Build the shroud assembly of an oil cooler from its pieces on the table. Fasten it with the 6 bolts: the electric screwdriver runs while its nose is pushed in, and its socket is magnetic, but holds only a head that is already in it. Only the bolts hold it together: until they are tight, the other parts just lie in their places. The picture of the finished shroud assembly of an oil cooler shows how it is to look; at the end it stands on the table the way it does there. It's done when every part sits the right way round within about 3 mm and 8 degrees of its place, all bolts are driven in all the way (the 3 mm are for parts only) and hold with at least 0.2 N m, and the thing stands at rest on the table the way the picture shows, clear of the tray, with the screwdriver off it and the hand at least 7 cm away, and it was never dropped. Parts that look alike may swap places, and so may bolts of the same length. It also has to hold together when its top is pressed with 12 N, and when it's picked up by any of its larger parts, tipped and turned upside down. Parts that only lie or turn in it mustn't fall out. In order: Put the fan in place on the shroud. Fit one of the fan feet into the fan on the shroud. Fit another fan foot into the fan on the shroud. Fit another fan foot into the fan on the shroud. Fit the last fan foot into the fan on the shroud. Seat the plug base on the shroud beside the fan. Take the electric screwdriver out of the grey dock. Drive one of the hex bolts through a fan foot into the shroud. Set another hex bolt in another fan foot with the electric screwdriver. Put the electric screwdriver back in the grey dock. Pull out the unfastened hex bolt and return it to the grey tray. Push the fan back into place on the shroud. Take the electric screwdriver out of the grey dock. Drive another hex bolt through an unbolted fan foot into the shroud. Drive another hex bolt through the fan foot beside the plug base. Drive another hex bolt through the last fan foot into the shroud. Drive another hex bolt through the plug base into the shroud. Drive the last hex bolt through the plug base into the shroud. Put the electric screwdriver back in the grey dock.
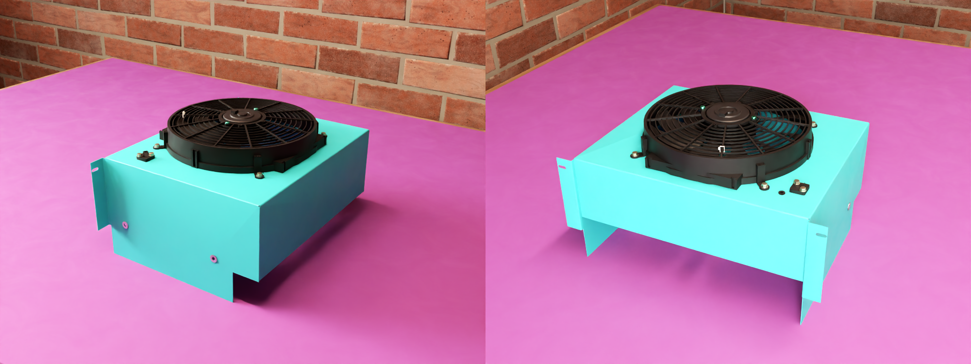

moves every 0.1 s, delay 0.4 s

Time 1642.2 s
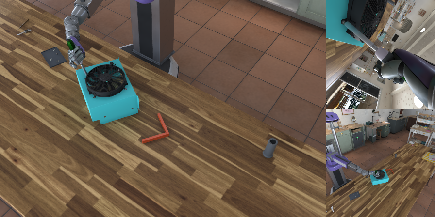C550 R391768536457522413590499455000t534565602i518532575m505529574r492526569l482529565e397751615

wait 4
Rl503500494
hold
Rt499502499
hold
Rl502501494
hold
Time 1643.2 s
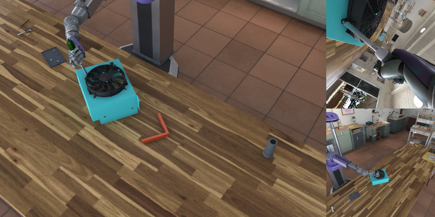C550 R391768537457521413589499455000t534565602i518532575m505529574r492526569l482529564e397751615

Rt499503499
hold
hold
Rt499502498
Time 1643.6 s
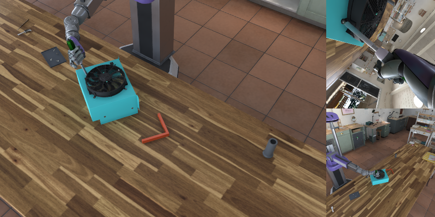C550 R391768536457522413589499455000t535565602i518532575m505529574r492526569l482529564e397751615

hold
hold
hold
hold
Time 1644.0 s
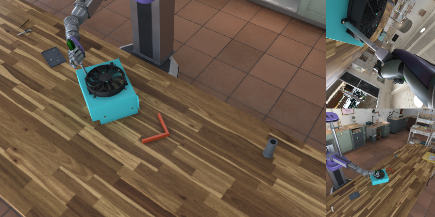C550 R391768536457521413589499455000t535566601i518532575m505529574r492526569l482529564e397751615

hold
Rt498502499
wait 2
Rt499501500
Rl503501495
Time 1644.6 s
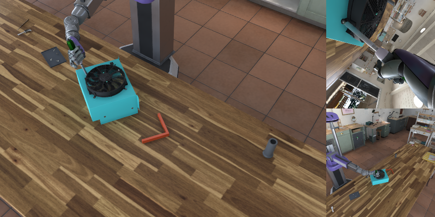C550 R391768536457521413589499455000t535566601i518532575m505529574r492526569l482529564e397751615

hold
hold
Rl502501495
hold
Rt498502499
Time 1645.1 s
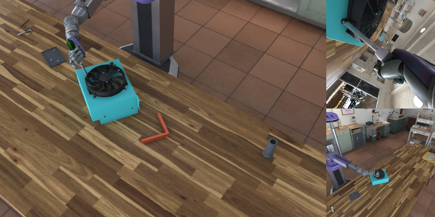C550 R391768536457522413589499455000t535565602i518532575m505529574r492526569l482529564e397751615

hold
hold
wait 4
Rt499502499l503500494
hold
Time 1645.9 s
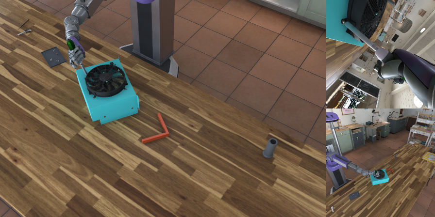C550 R391768536457521413589499455000t534565602i518532575m505529574r492526569l481529565e397751615

hold
hold
hold
hold
hold
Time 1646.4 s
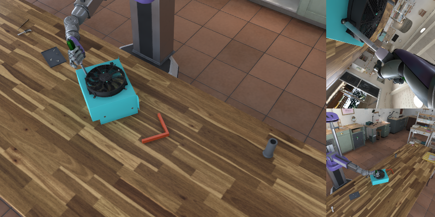C550 R391768537457521413589499455000t534565602i518532575m505529574r492526569l482529564e397751615

hold
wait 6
Rl502501495
hold
R499497501
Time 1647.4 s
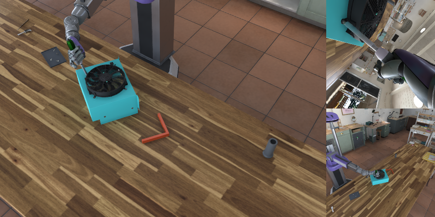C550 R391768536457522413589499455000t534565602i518532575m505529574r492526569l482529564e397751615

R499496501
hold
R500498502
Rl502501494
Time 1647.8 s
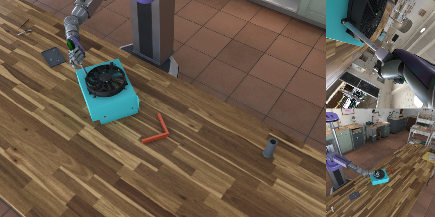C550 R391768536457521413589499455000t534565602i518532575m505529574r492526569l482529565e397751615

Rt498502498
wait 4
Rt499501500
hold
hold
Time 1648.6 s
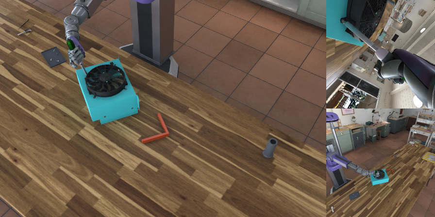C550 R391768536456521412589499455000t535565602i518532575m505529574r492526569l482529564e397751615

hold
hold
hold
hold
hold
Rt499502500
hold
hold
Rt499502499
hold
Rl503500494
hold
hold
Rt499502498
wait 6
Rl502501494
hold
Rt500501499
hold
hold
hold
hold
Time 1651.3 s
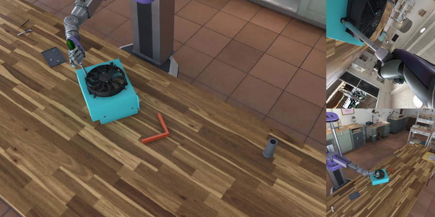C550 R391768536456521412589499455000t535565601i518532575m505529574r492526569l482529564e397751615

Rt499501500l502501495
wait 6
Rt499502500
hold
Rl502501494
Rt499502499
hold
Rt498502498
hold
hold
hold
Rt499502499
hold
hold
hold
hold
hold
Rl503500494
hold
hold
hold
hold
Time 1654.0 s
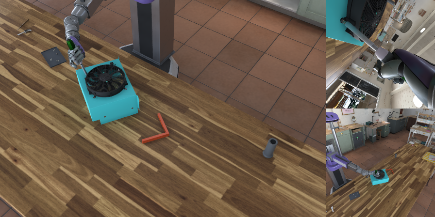C550 R391768536456521412589499455000t535566601i518532575m505529574r492526569l482529564e397751615

Rt499501499
hold
hold
hold
hold
hold
Rl502501494
Rt499501500
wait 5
Rl502501495
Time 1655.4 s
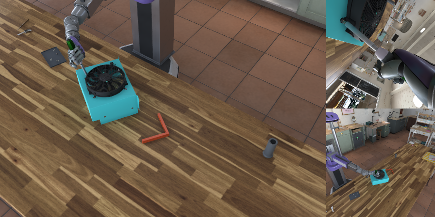C550 R391768536456521412589499455000t535565602i518532575m505529574r492526569l482529564e397751615

hold
hold
Rt500502499
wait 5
Rl502501494
Rt499502500
hold
hold
hold
hold
R499498502501500499500t498501499
R497499501502500497500
R495500501502500496500t499500499
R494500501502500496500
R495499501
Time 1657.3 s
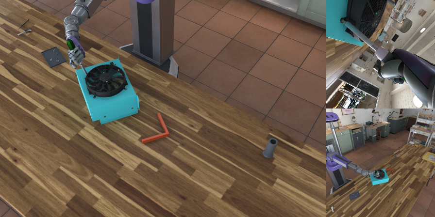C550 R391768536457522413589499455000t536565603i518532575m505529574r492526569l482529564e397751615

hold
R499498502t499501499l503500494
Rt498502499
hold
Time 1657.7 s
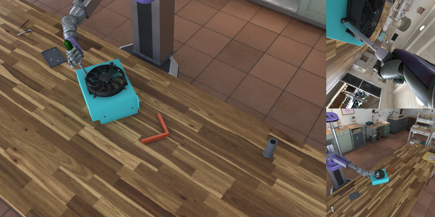C550 R389768536458525413589496455000t535564602i518532575m505529574r492526569l482529564e395751615

hold
hold
Rl502501494
hold
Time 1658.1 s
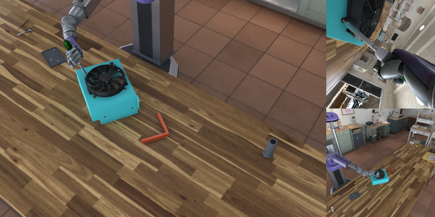C550 R389768536458525413589496455000t535565602i518532575m505529574r492526569l482529564e395751615

hold
Rt498502500
hold
hold
hold
hold
Rt498502498
Rt498503498
hold
hold
hold
hold
hold
hold
Rt499502499
hold
Rl502501495
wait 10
Rl503500494
Rt498502498
hold
Rl502501494
hold
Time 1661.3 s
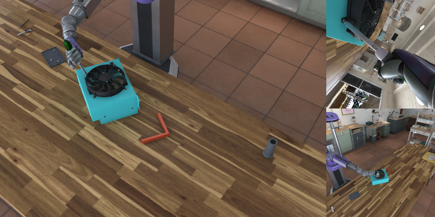C550 R389768536458525413589496455000t534565602i518532575m505529574r492526569l482529565e395751615

hold
Rt499501500
hold
hold
hold
hold
hold
hold
Rt499502500
hold
hold
hold
hold
hold
hold
Rt498502498
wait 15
Rl502501495
hold
Rt499501500
hold
hold
hold
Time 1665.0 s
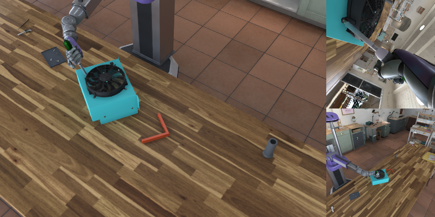C550 R389768536458525413589496455000t534565601i518532575m505529574r492526569l482529564e395751615

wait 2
R500499502501500499500t499502499
hold
R499499502
R500500502
R500500501500498499500l503500494
R501499501499497499500
R500499502500500500500
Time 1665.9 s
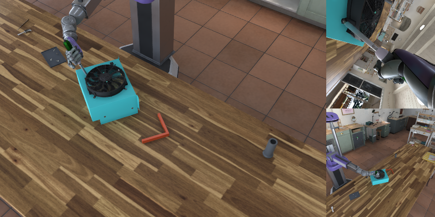C550 R389769536458526413589496455000t535565602i518532575m505529574r492526569l482529565e395751615

R499499503502505500500l502501494
Rt499502498
R500498502500500500500
R501499502499497500500
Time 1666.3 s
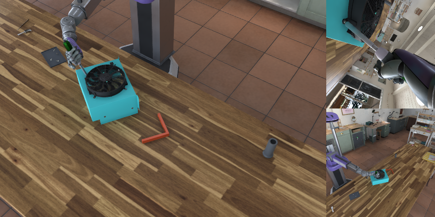C550 R389769536459526412590495457000t535565602i518532575m505529574r492526569l482529564e394752615

hold
hold
Rt499501500
hold
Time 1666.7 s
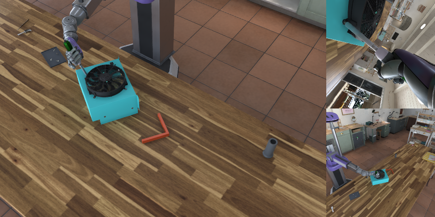C550 R389770536458526413589495455000t535566601i518532575m505529574r492526569l482529564e395752615

hold
Rt499501500
Rt499500500
hold
hold
Rt500501500
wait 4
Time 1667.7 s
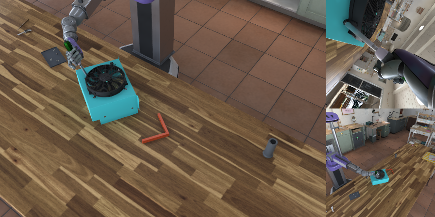C550 R389770536458525413590495456000t535564602i518532575m505529574r492526569l482529564e395752615

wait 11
R499498501
hold
R498498501
hold
R498498501
hold
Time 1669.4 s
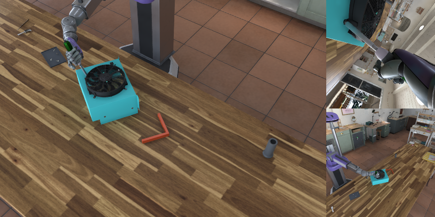C550 R389770536458525413590495456000t536564602i518532575m505529574r492526569l482529564e394752615

R498498501
hold
hold
R500498502501500500500
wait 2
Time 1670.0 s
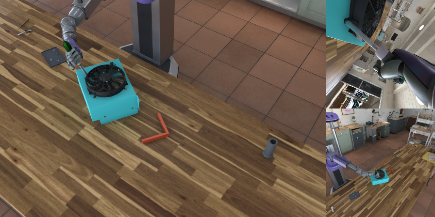C550 R388770536458525413589495456000t536565602i518532575m505529574r492526569l482529564e394752615

R499498501
hold
hold
hold
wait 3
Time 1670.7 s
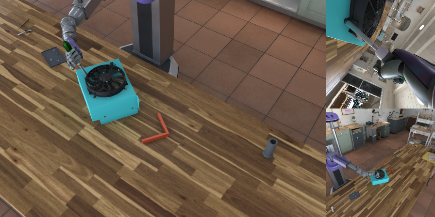C550 R388770536458526413589495455000t536565602i518532575m505529574r492526569l482529564e394752615

hold
hold
hold
hold
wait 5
